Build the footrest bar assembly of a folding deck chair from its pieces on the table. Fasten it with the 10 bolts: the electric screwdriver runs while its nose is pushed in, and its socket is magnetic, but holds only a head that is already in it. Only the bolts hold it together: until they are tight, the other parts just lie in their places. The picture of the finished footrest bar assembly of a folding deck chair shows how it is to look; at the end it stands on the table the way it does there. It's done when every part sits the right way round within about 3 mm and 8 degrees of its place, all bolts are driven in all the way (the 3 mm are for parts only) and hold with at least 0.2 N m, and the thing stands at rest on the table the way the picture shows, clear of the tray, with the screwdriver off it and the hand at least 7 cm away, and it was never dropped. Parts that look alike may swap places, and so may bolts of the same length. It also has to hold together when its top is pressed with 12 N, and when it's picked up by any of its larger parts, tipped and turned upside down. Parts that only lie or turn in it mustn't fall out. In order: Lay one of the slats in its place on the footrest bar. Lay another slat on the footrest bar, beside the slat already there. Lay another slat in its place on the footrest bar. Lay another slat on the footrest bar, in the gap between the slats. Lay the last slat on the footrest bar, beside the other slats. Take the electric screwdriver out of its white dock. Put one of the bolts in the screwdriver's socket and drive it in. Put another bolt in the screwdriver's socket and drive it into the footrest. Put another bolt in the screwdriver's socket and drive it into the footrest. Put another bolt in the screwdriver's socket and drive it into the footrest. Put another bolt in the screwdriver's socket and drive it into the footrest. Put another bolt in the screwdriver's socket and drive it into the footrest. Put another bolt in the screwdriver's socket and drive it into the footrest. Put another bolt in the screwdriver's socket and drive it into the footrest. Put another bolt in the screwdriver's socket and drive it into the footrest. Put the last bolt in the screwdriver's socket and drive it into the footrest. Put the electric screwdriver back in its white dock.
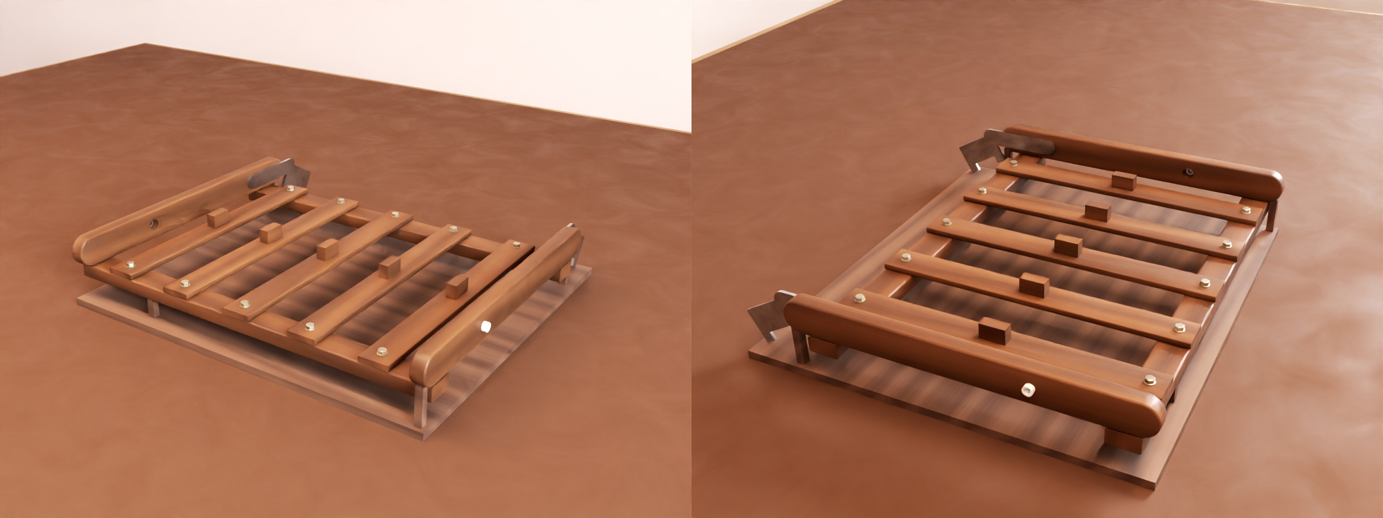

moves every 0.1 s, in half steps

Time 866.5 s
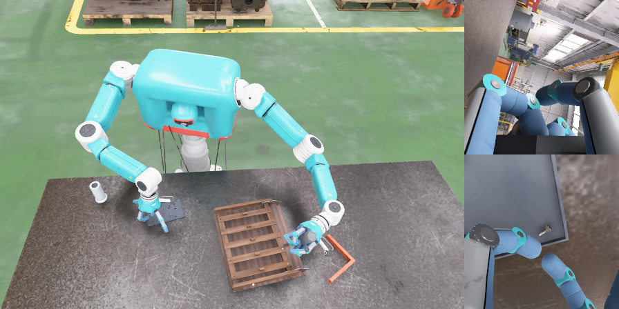C549 R431772398488598487436483426006t500490611i596500608m500510611r406500611e379711447 L556728347424501435559459430000t500503615i506500578m500489577r492500577e587726454

Li497500441m502489439r486499440
Li495500440m501488440r487498439
Li494500441m501488439r486499440
Li497500441m502489439r487498439
Li496500442m502489439r486499440
Li498500441m501488440r487498439
Li497500442m502488439r486499440
Li495500440m502489439r487498439
Li498500440m502489439r486499440
Li497500441m501488440r487498439
Li495500440m502488439r486499440
Li494500441m502489439r487498439
Li497500441m502489439r486499440
Li496500442m501488440r487498439
Li498500441m502488439r486499440
Li497500442m502489439r487498439
Li495500440m502489439r486499440
Li498500440m501488440r487498439
Li497500441m502488439r486499440
Li495500440m502489439r487498439
Li494500441m502489439r486499440
Li497500441m501488440r487498439
Li496500442m502488439r486499440
Li498500441m502489439r487498439
Li497500442m502489439r486499440
Li495500440m501488440r487498439
Li498500440m502488439r486499440
Li497500441m502489439r487498439
Li495500440m502489439r486499440
Li494500441m501488440r487498439
Li497500441m502488439r486498440
Li496500442m502489439r487498439
Li498500441m502489439r486498440
Li497500442m501488440r487498439
Li495500440m502488439r486498440
Li498500440m502489439r487498439
Li497500441m502489439r486498440
Li495500440m501488440r487498439
Li494500441m502488439r486498440
Li497500441m502489439r487498439
Li496500442m502489439r486498440
Li498500441m501488440r487498439
Li497500442m502488439r486498440
Li495500440m502489439r487498439
Li498500440m502489439r486498440
Li497500441m501488440r487498439
Li495500440m502488439r486498440
Li494500441m502489439r487498439
Li497500441m502489439r486498440
Li496500442m501488440r487498439
Li498500441m502488439r486498440
Li497500442m502489439r487498439
Li495500440m502489439r486498440
Li498500440m501488440r487498439
Li497500441m502488439r486498440
Li495500440m502489439r487498439
Li494500441m502489439r486498440
Li497500441m501488440r487498439
Li496500442m502488439r486498440
Li498500441m502489439r487498439
Li497500442m502489439r486498440
Li495500440m502488440r487498439
Li498500440m502488439r486498440
Li497500441m502489439r487498439
Li495500440m502489439r486498440
Li494500441m502488440r487498439
Li497500441m502488439r486498440
Li496500442m502489439r487498439
Li498500441m502489439r486498440
Li497500442m502488440r487498439
Li495500440m502488439r486498440
Li498500440m502489439r487498439
Li497500441m502489439r486498440
Li495500440m502488440r487498439
Li494500441m502488439r486498440
Li497500441m502489439r487498439
Li496500442m502489439r486498440
Li498500441m502488440r487498439
Li497500442m502488439r486498440
Li495500440m502489439r487498439
Li498500440m502489439r486498440
Li497500441m502488440r487498439
Li495500440m502488439r486498440
Li494500441m502489439r487498439
Li497500441m502489439r486498440
Li496500442m502488440r487498439
Li498500441m502488439r486498440
Li497500442m502489439r487498439
Li495500440m502489439r486498440
Li498500440m502488440r487498439
Li497500441m502488439r486498440
Li495500440m502489439r487498439
Li494500441m502489439r486498440
Li497500441m502488440r487498439
Li496500442m502488439r486498440
Li498500441m502489439r487498439
Li497500442m502489439r486498440
Li495500440m502488440r487498439
Li498500440m502488439r486498440
Li497500441m502489439r487498439
Li495500440m502489439r486498440
Li494500441m502488440r487498439
Li497500441m502488439r486498440
Li496500442m502489439r487498439
Li498500441m502489439r486498440
Li497500442m502488440r487498439
Li495500440m502488439r486498440
Li498500440m502489439r487498439
Li497500441m502489439r486498440
Li495500440m502488440r487498439
Li494500441m502488439r486498440
Li497500441m502489439r487498439
Li496500442m502489439r486498440
Li498500441m502488440r487498439
Li497500442m502488439r486498440
Li495500440m502489439r487498439
Li498500440m502488440r486498440
Li497500441m502488439r487498439
Li495500440m502489439r486498440
Li494500441m502488440r487498439
Li497500441m502488439r486498440
Li496500442m502489439r487498439
Li498500441m502489439r486498440
Li497500442m502488440r487498439
Li495500440m502488439r486498440
